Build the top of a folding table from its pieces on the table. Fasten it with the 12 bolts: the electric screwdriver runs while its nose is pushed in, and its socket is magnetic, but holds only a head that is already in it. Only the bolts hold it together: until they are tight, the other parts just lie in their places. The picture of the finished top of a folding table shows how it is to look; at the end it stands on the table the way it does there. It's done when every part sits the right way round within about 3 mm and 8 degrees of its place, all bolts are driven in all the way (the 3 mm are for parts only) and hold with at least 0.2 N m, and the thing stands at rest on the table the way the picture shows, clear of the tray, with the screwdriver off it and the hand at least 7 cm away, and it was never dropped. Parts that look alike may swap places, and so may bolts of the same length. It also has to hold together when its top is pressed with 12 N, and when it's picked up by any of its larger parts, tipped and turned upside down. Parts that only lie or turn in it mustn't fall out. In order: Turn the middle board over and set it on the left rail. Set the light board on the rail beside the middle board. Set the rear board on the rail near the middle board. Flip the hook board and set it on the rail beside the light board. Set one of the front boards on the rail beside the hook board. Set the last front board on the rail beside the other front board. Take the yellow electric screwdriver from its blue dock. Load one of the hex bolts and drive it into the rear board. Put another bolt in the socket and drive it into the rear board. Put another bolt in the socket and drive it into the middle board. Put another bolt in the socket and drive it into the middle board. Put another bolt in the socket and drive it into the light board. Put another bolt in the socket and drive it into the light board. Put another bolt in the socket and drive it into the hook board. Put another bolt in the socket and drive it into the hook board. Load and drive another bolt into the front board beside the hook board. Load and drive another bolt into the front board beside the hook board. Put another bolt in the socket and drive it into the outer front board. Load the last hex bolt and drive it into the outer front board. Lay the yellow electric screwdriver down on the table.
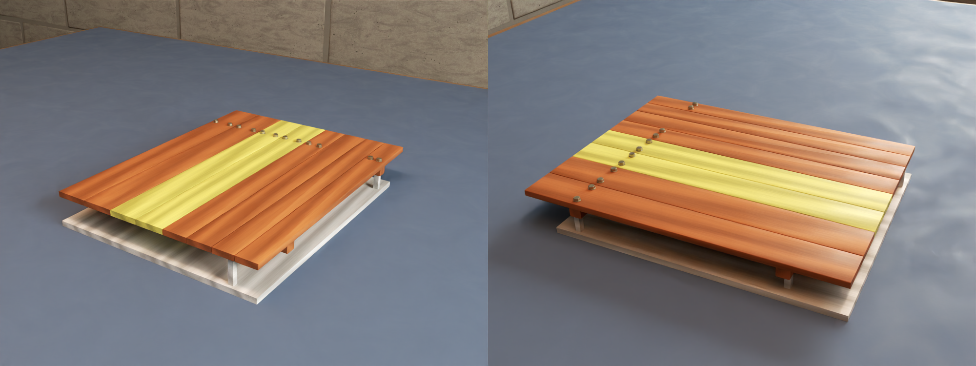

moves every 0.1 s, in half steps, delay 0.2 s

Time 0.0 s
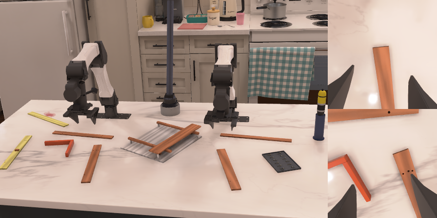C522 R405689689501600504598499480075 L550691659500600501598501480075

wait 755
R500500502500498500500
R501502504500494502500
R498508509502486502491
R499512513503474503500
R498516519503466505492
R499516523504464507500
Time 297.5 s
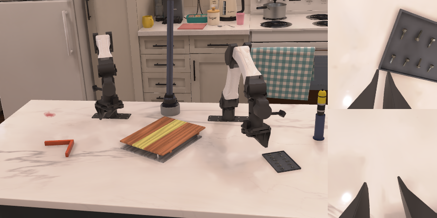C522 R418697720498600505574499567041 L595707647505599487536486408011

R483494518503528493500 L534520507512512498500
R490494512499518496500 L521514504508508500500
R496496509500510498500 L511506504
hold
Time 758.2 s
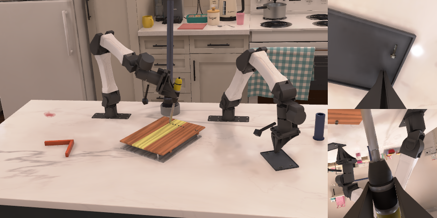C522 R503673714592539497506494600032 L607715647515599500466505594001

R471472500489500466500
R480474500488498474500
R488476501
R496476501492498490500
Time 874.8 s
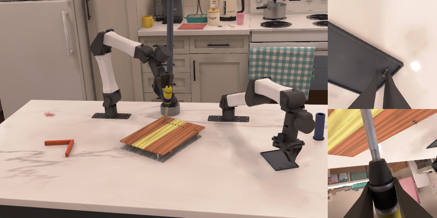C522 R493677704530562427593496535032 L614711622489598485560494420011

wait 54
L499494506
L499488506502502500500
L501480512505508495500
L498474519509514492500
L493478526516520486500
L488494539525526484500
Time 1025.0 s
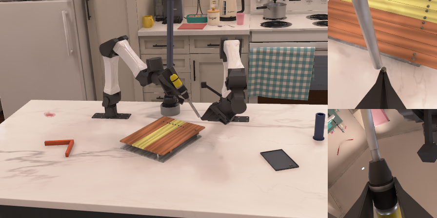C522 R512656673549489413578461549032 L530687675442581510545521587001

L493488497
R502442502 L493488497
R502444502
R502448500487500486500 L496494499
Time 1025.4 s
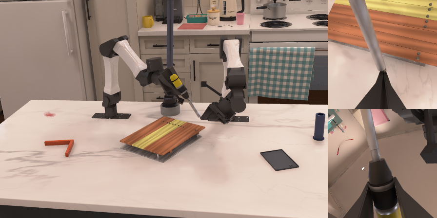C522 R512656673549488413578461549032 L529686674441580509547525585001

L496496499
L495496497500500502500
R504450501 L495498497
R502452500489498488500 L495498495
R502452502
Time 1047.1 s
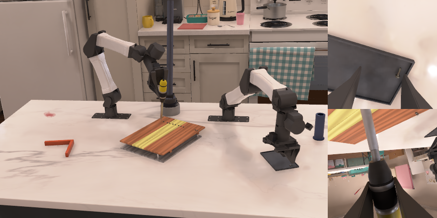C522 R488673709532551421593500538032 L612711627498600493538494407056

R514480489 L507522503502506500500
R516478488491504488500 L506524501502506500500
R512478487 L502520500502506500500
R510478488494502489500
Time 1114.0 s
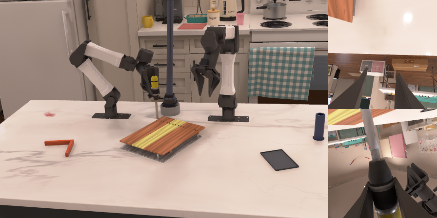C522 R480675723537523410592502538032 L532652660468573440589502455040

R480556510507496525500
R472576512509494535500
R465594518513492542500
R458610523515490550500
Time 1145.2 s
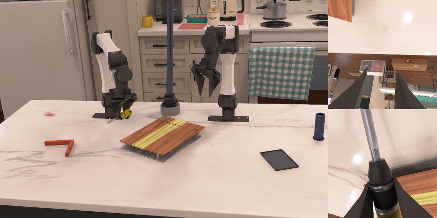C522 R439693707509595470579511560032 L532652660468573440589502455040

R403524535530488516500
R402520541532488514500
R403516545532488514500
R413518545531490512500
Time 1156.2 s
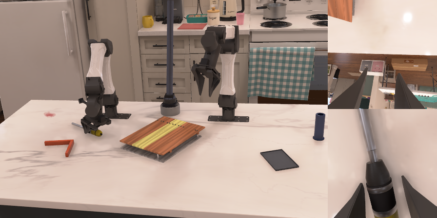C522 R400715725489598519567493574052 L532652660468573440589502455040

R473446489502500500500
R452456486506500499500
R426468487509500496500
R405478487511500494500
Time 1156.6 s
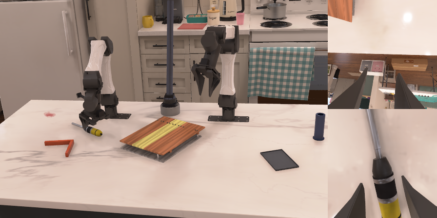C522 R398706724490597520567492574052 L532652660468573440589502455040

R393486486509500492500
R391490486503500493500
R388492491499500496500
R389494497496500499500
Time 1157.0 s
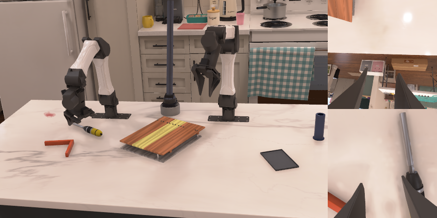C522 R381701720493597525567486573052 L532652660468573440589502455040

R389494499494500501500
R390494503493500504500
R393494506491500506500
R400494511491498506500
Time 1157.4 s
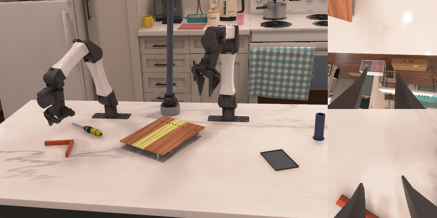C522 R359700719495597522567487573052 L532652660468573440589502455040

R424494510493498506500
R452496506
R476498503498500502500
hold
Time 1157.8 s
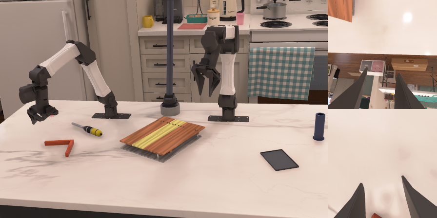C522 R342699720492598516567493574052 L532651660468573440589502455040

hold
hold
R496500501
hold
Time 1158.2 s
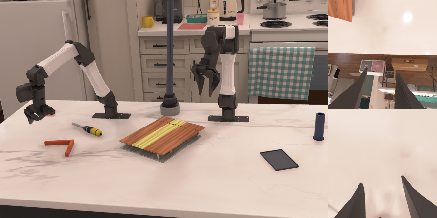C522 R339698720490598515567495574052 L532652660468573440589502455040

hold
hold
hold
hold
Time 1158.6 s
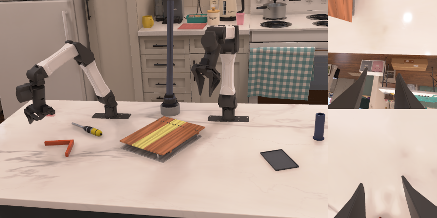C522 R339698720490598515567495574052 L532651660468573440589502455040

hold
hold
hold
hold
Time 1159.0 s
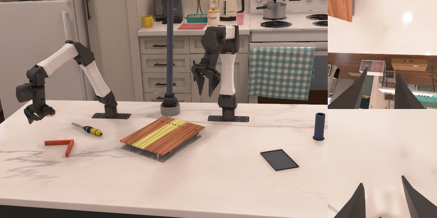C522 R339698720490598515567495574052 L532651660468573440589502455040

done
